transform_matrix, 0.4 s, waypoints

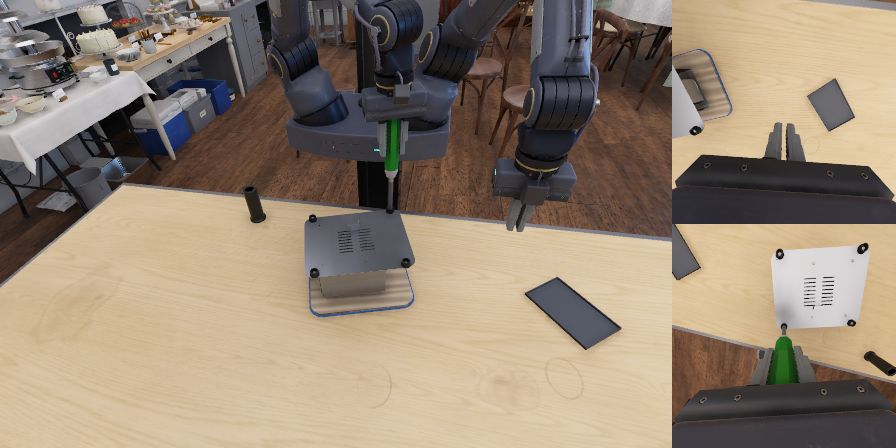R 370 116 295, 0 0 -100, 36 -93 0, 27. L 468 357 212, 0 0 -100, 0 100 0, 5. Camera 1000 199 657, -71 -25 -66, -26 96 -8
right matrix: 0.934 0.358 -0.002 0.370 0.358 -0.934 -0.003 0.116 -0.003 0.002 -1.000 0.295; gripper: 0.027
left matrix: -1.000 -0.003 -0.002 0.468 -0.003 1.000 -0.004 0.357 0.002 -0.004 -1.000 0.212; gripper: 0.005

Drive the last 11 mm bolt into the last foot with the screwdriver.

right matrix: 0.934 0.357 0.003 0.369 0.357 -0.934 -0.004 0.117 0.001 0.005 -1.000 0.289; gripper: 0.000
left gripper: 0.008
